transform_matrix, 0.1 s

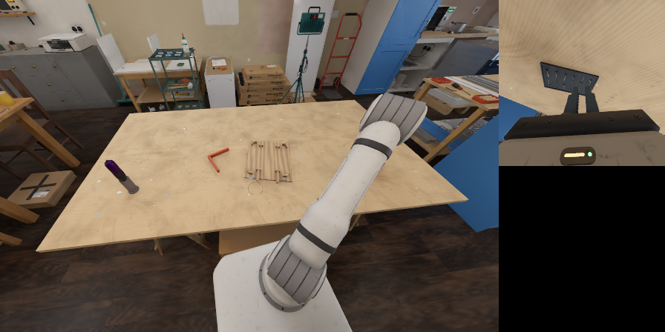R 466 -605 75, 20 -39 -90, 71 69 -14, 12. Base. Head -14 48. Camera 0 130 675, 65 -17 -74, -25 -97 0
matrix: -0.680 0.707 0.196 0.466 0.608 0.693 -0.388 -0.605 -0.410 -0.145 -0.900 0.075; gripper: 0.012
base: 0.000 0.000 0.000
head: -0.252 0.836

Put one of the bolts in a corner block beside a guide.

matrix: -0.524 0.814 0.251 0.460 0.690 0.578 -0.435 -0.658 -0.499 -0.055 -0.865 0.076
